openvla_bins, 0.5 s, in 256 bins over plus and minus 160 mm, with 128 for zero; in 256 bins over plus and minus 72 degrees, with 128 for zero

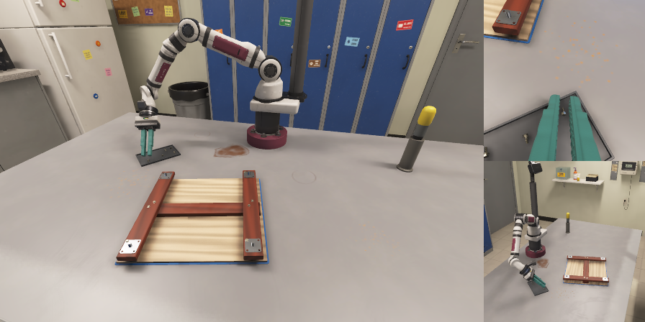R -347 -30 819, 6 97 -23, -100 5 -4, 11. Camera 434, -2 -85 -52

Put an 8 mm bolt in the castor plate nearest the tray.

129 115 119 125 103 126 48
